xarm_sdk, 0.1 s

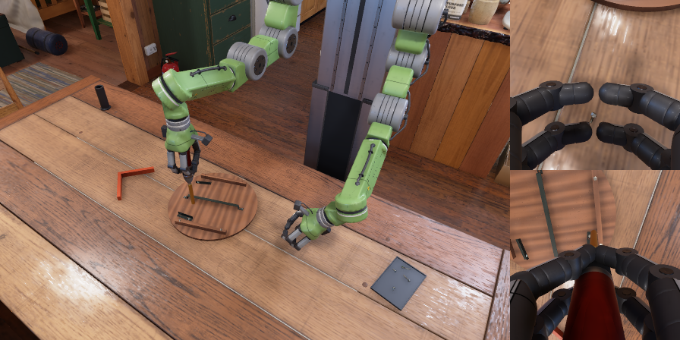R 585 -199 1015, 0 2 -100, 97 24 1, 0, tips 20 -5 145, 18 6 145, -18 8 145, -18 -11 146. L 472 80 796, 15 -62 -77, -97 -24 0, 3, tips 18 10 130, 18 -9 130, -18 -10 131, -18 9 130. Base. Camera 1109 389 1710, -61 -41 -68, -56 83 0
right.set_servo_cartesian([585.0, -199.5, 1015.2, 179.5, -0.9, 104.2])
right.set_gripper_position(0)
right.move_thumb(19.6, -5.2, 145.4)
right.move_index(18.4, 6.3, 145.2)
right.move_middle(-18.4, 8.2, 145.4)
right.move_ring(-18.4, -10.7, 145.8)
left.set_servo_cartesian([471.8, 79.9, 795.6, 179.8, -40.1, -75.8])
left.set_gripper_position(22)
left.move_thumb(18.3, 10.0, 130.5)
left.move_index(18.4, -9.2, 130.4)
left.move_middle(-18.4, -9.7, 130.6)
left.move_ring(-18.4, 9.3, 130.5)
base.move(0.0, 0.0, 0.0)

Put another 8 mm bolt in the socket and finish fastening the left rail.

right.set_servo_cartesian([584.7, -199.5, 1016.3, 179.4, -0.9, 104.2])
right.move_thumb(18.0, 3.4, 141.3)
right.move_index(18.4, -6.7, 138.9)
right.move_middle(-18.4, -5.1, 138.6)
right.move_ring(-18.4, 3.5, 139.3)
left.set_servo_cartesian([468.3, 93.5, 793.0, 180.2, -23.4, -76.0])
left.set_gripper_position(33)
left.move_thumb(18.4, 10.6, 130.8)
left.move_index(18.4, -10.2, 131.1)
left.move_middle(-18.4, -10.6, 131.2)
left.move_ring(-18.4, 10.1, 131.1)
base.move(0.0, 0.1, 0.0)
